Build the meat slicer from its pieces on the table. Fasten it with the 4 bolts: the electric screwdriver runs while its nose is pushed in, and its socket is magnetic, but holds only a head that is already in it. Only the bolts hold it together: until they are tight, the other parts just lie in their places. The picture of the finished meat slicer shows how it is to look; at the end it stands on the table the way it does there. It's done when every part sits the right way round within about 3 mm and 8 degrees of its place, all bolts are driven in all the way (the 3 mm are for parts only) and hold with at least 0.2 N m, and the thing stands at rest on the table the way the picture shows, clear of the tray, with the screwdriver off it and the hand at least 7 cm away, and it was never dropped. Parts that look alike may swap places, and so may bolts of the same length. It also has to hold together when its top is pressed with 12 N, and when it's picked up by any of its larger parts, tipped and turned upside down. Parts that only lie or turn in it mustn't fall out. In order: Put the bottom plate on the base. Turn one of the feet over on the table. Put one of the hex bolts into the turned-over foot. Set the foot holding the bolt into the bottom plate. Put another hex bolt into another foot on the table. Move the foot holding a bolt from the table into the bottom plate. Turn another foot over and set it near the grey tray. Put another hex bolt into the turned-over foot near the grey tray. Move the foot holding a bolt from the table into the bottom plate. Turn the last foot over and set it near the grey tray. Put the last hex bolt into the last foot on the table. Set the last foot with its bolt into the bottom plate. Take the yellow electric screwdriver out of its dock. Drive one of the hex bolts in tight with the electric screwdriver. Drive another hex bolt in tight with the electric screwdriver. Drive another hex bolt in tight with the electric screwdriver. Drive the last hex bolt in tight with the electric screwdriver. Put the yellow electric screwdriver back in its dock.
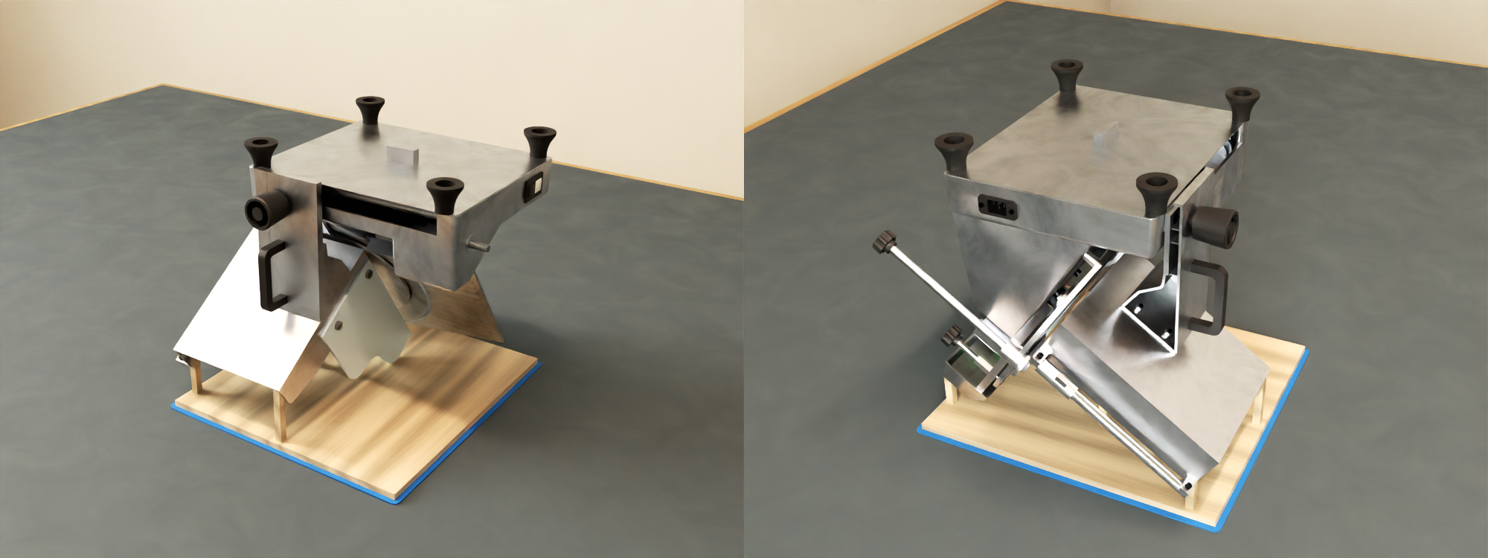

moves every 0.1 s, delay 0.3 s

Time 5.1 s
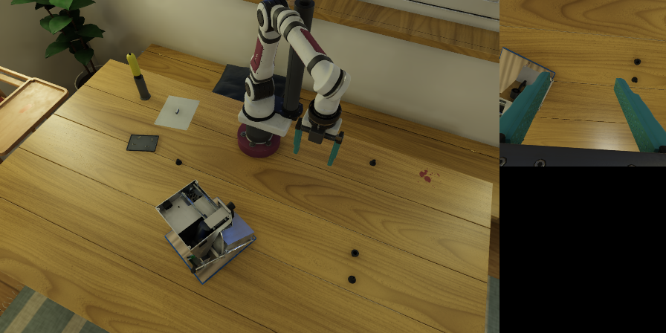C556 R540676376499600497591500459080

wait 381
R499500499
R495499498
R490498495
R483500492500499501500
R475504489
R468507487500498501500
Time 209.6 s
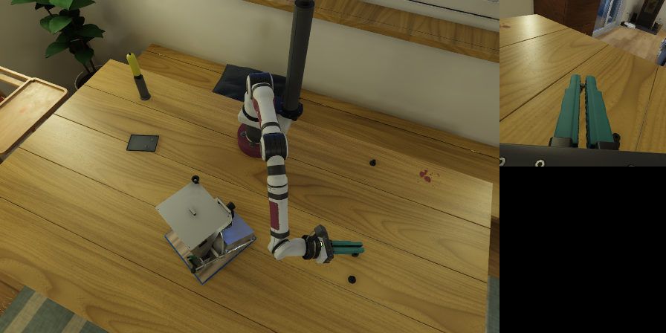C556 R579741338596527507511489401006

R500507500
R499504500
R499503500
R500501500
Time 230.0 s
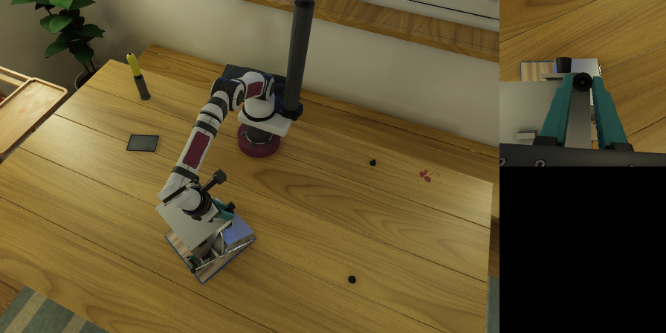C556 R483711352535590525559499419023

R500504500
hold
hold
hold
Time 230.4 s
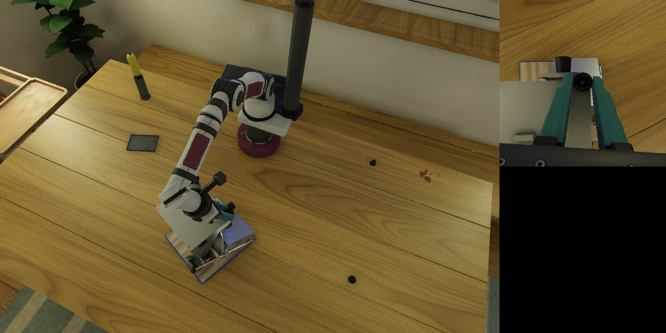C556 R483713352535590525559499419023

hold
hold
hold
hold
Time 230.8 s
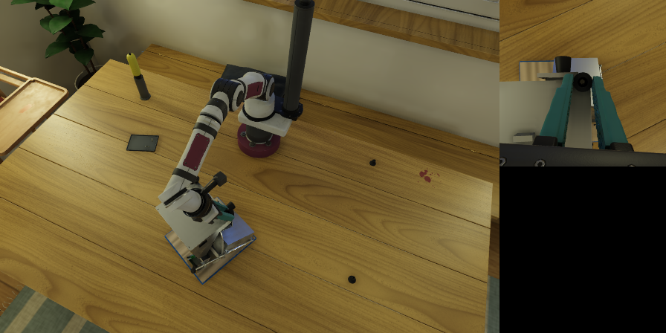C556 R483713352535590525559499419023

R499500500499500500500
hold
R500500500499500499500
R500500500499500499500
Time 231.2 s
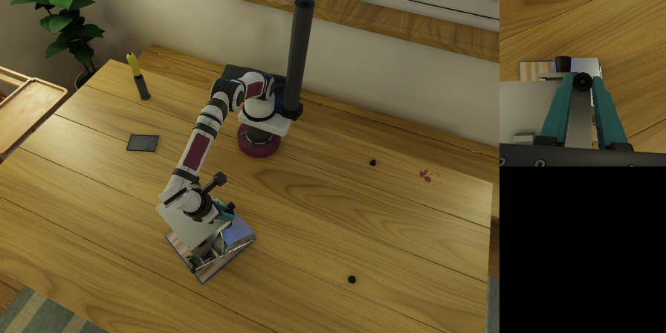C556 R483713352535590525559499419023

hold
hold
hold
hold
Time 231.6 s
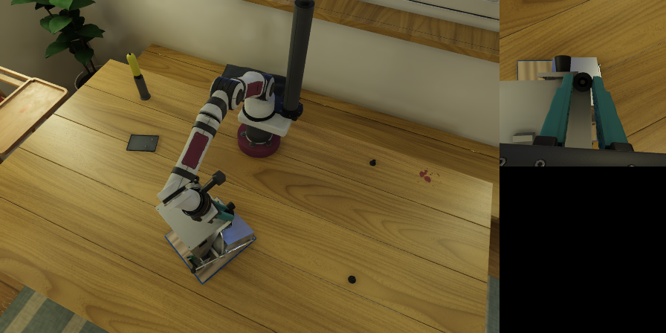C556 R482713352536590523559498419023

hold
hold
hold
hold
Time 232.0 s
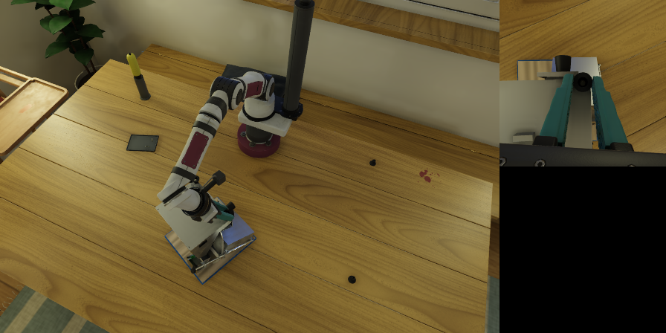C556 R482713352536591523559497419023

hold
hold
hold
hold
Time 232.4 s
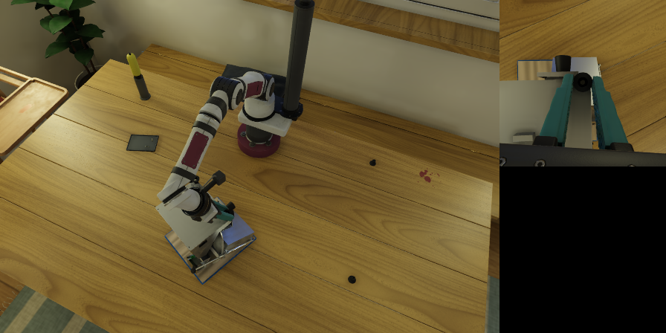C556 R482713352536591523559497419023

hold
hold
hold
hold
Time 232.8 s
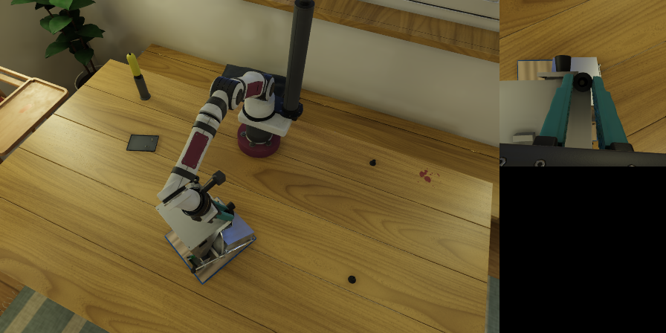C556 R482713352536591523559497419023

hold
hold
hold
hold
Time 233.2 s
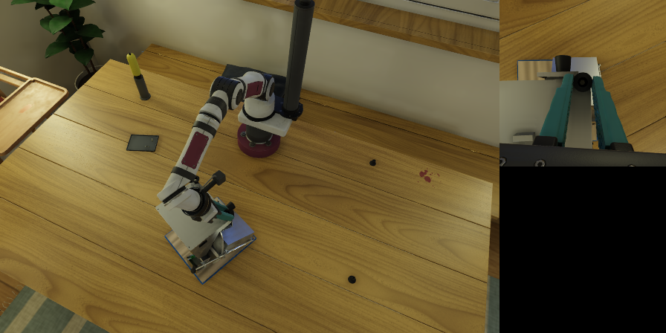C556 R482713352536591523559497419023

R500500500500500500504
hold
hold
hold
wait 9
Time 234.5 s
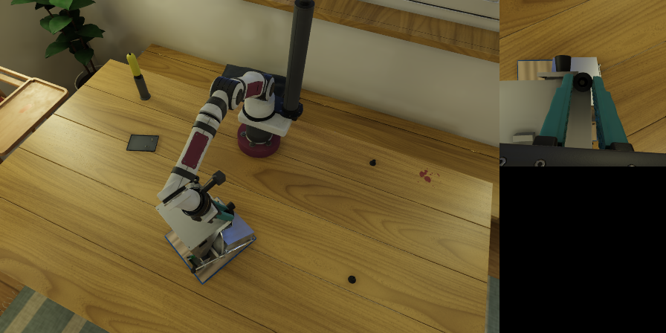C556 R482713352536591523559497419023

hold
R500500500500500500515
R500500500500500500513
hold
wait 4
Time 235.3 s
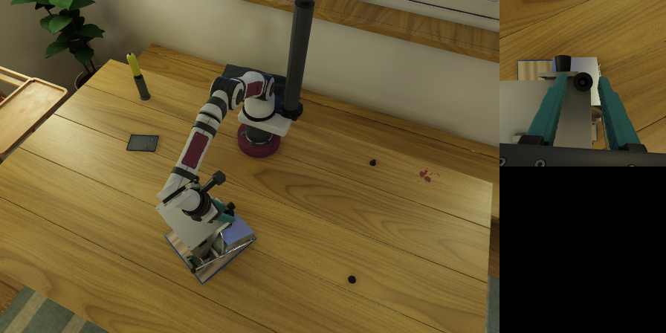C556 R482713352536591523559497419038

hold
hold
hold
hold
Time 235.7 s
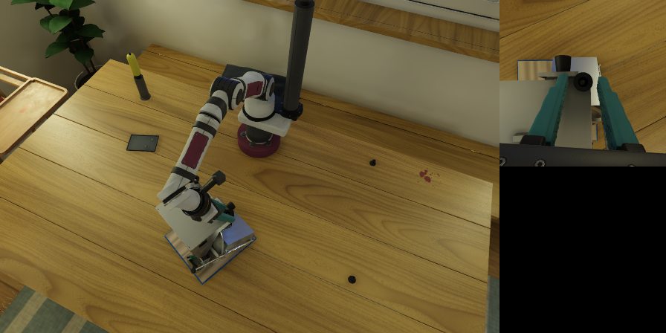C556 R482713352536591523559497419036

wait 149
R500498500
R500495500
R500491500
R500488500
R504488500501500501500
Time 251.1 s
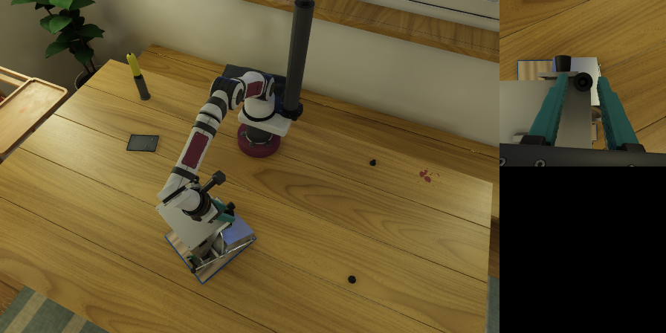C556 R482713352536590523559497419036

R512489499502499503500
R522493498504497505500
R531499498507496507500
R537505498507496510500
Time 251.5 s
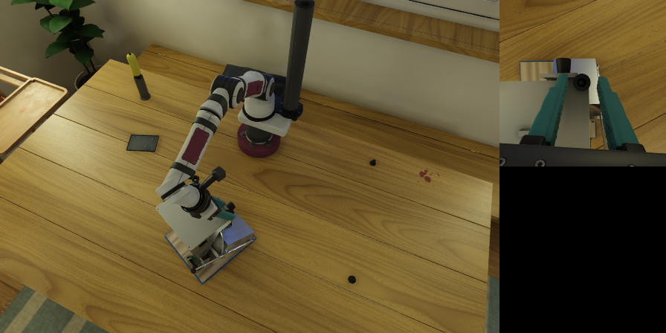C556 R483708352535591523559498419036

R543508499507495512500
R545509500506495513506
R545510502505495513500
R544510505503495513500
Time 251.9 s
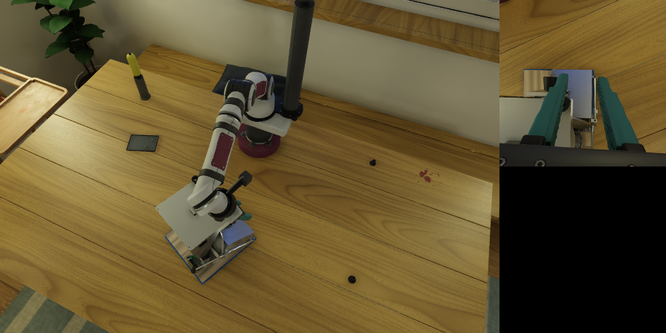C556 R494708351525591531562510422036

R544510506501495514500
R544510507500495514500
R542510508499494514500
R542510510498494514500
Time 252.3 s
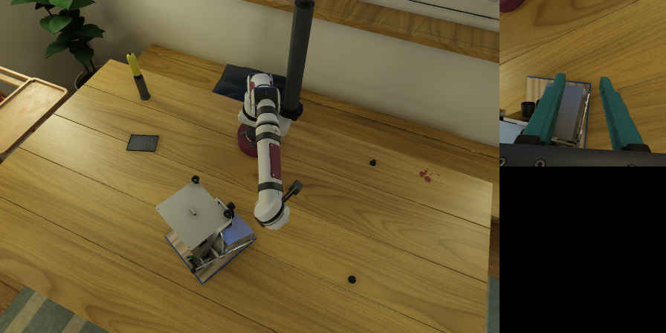C556 R514713352503591541564530429042

R542510512496494513500
R541510514495494513500
R541511516494494513500
R541511518492493512500
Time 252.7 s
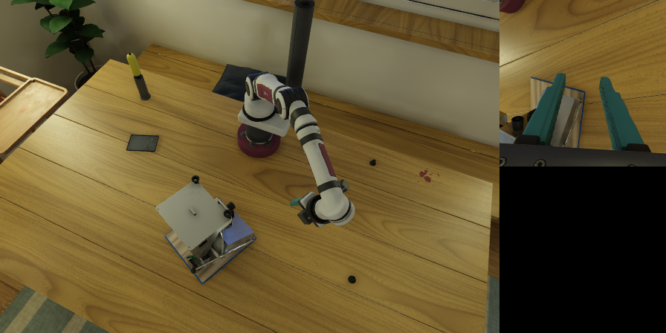C556 R533718356478589539561544434042

R540511518491493510500
R540511519490492510500
R539511522489492509500
R538512524488492507500
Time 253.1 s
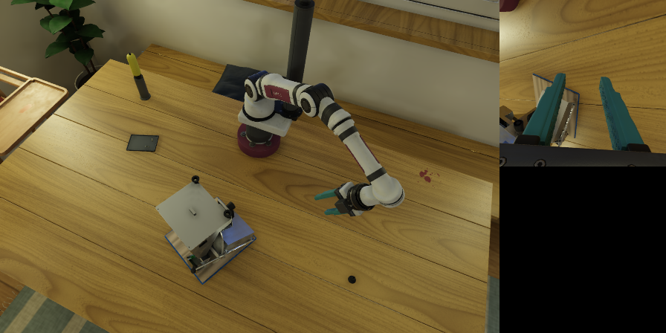C556 R553723365453585526557551436042

R537512524488492506500
R536512526488491505500
R534513527487491504500
R533513528487491503500
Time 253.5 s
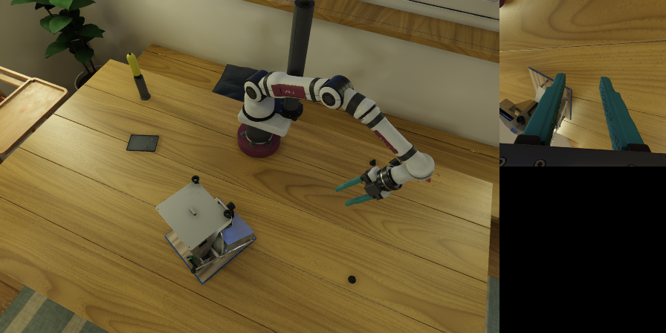C556 R570728374439579505558549435042

R532513529487490501500
R531513531487490500500
R530513533488490499500
R528514534488490498500
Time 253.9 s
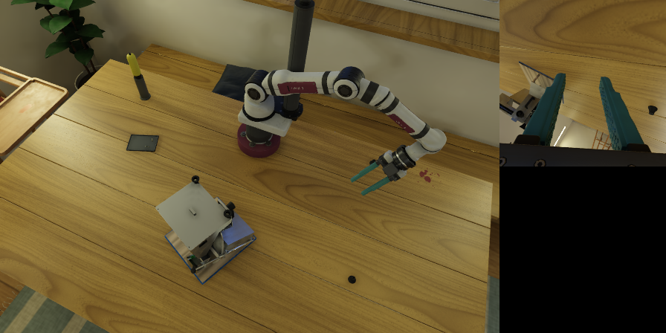C556 R584732385434573484563541434042

R527514536488489496500
R526515537489489495500
R524515537490489495500
R522515537491490495500
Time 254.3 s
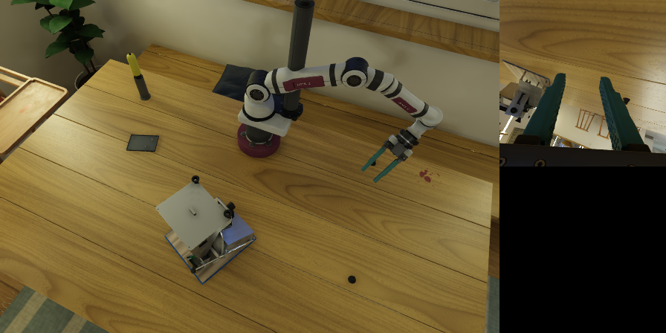C556 R599738402439566456574527438042

R519516535493490494500
R514516531494491494500
R510514525496493495500
R507512518497495497500
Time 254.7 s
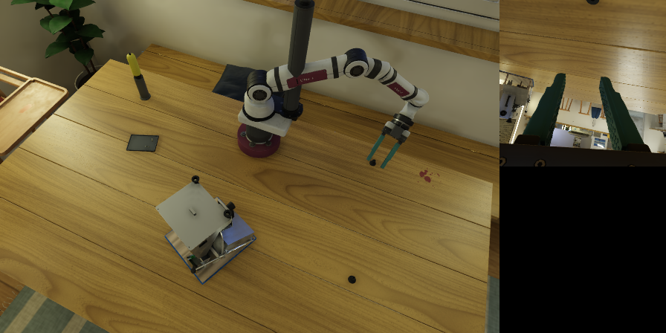C556 R609743417451561438584513447042

R504511511499497498500
R502508506500499498500
hold
R500501500500500500500
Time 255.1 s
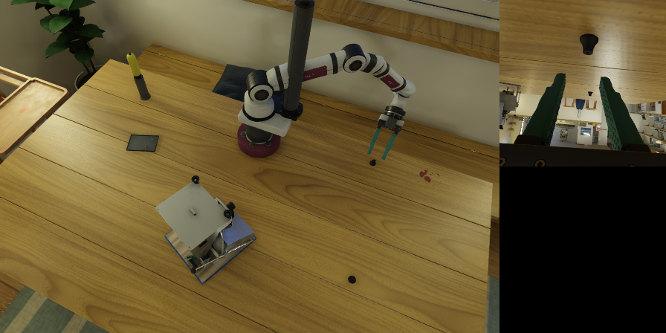C556 R615749430464558427590503457042

hold
R500500500
hold
hold
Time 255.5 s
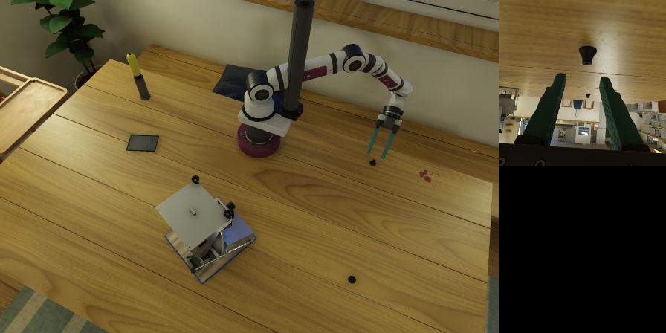C556 R615752432466558426591500459042

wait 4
R500501500
R500503499
R500506497
R500509496
R500510497
R500509497
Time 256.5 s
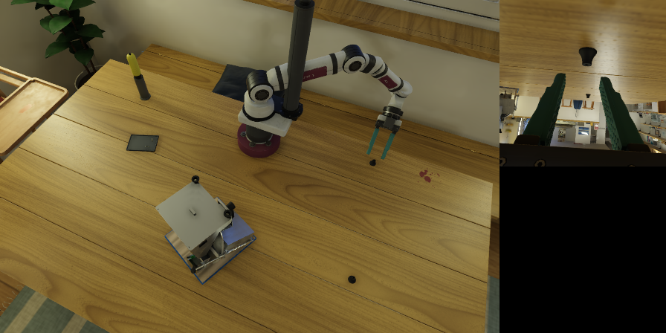C556 R615753432466558426591501459042

R500507497
R500505498
R500503499
hold
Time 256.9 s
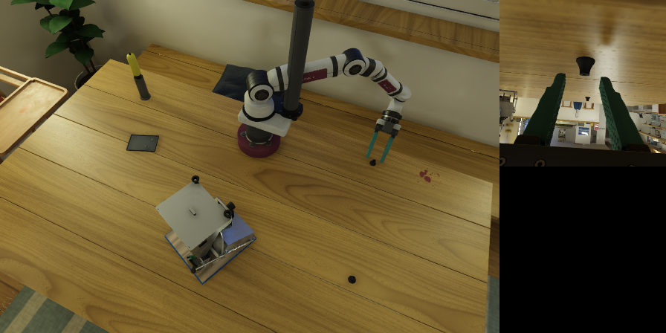C556 R615756430466558426591501459042

R500501500
R500500500500500500460
R500500500500500500460
R501500500500500500460
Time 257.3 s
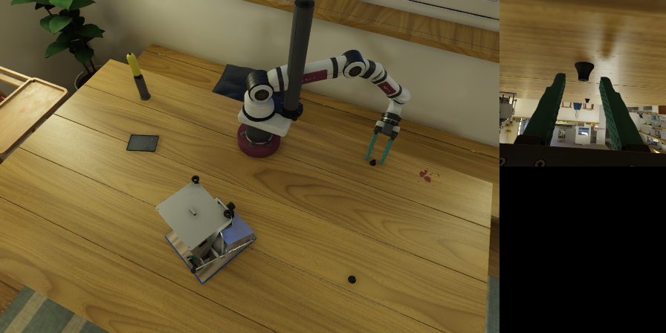C556 R615758430466558426591501459042

hold
R500500500500500500472
hold
hold
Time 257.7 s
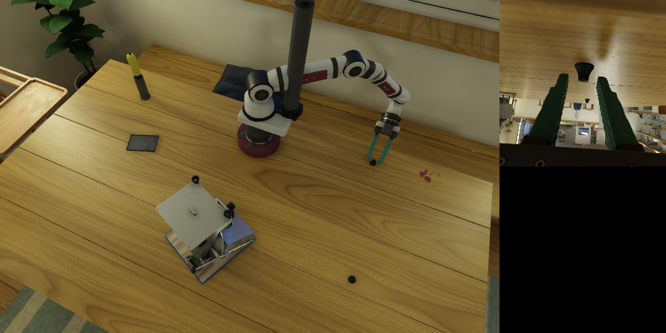C556 R615758430466558426591501459028

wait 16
R500497500
R500493500
R499486497500501500500
R498480492501502501500
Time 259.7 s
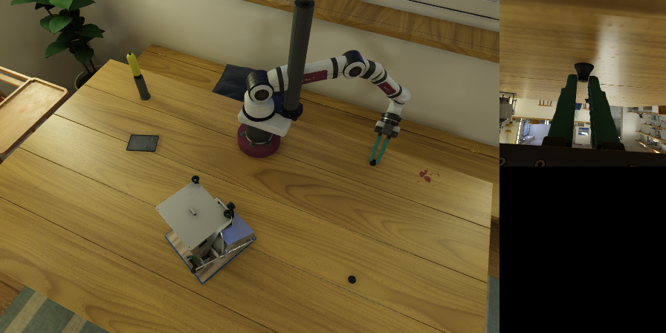C556 R615758430466558426591501459013

R495476485502505501500
R490474477502508501500
R485474469503511502500
R481476464504513503500
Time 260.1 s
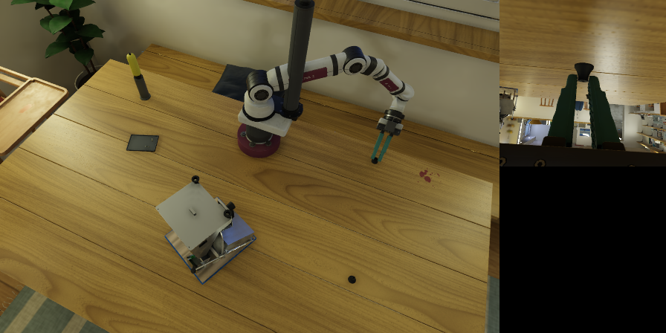C556 R615752428465559427591501458013

R478477462504514503500
R475479461505514502500
R472480462506514501500
R471481463506515501500
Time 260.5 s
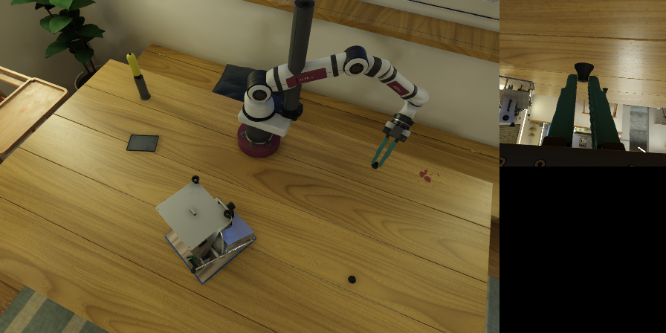C556 R609742415453562437583506444013

R470483465506515501500
R468484466506514500500
R466484468506514500500
R465485469507515500500
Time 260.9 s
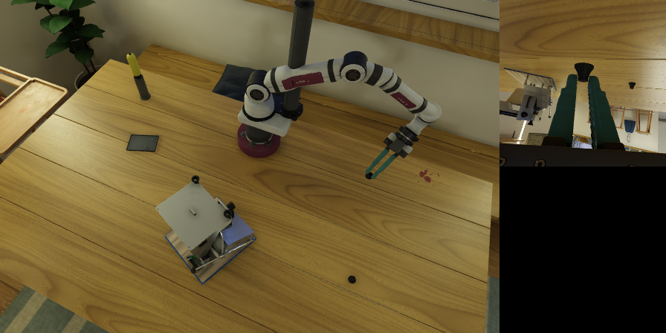C556 R595732395439567457567514427013

R464486471507515498500
R462486473507514497500
R460486475507514497500
R459486476506514497500
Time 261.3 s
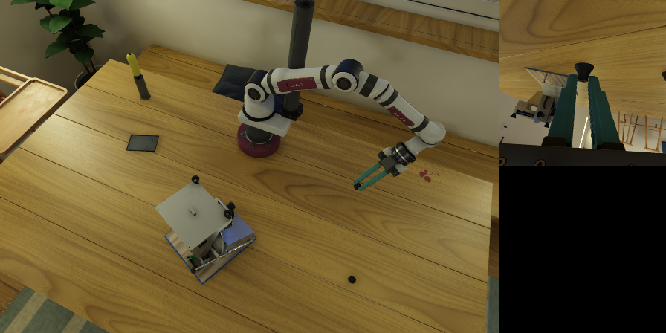C556 R580726381433572480549522416013

R459486478506514496500
R458487480506514495500
R457487482506514495500
R455487484506513494500
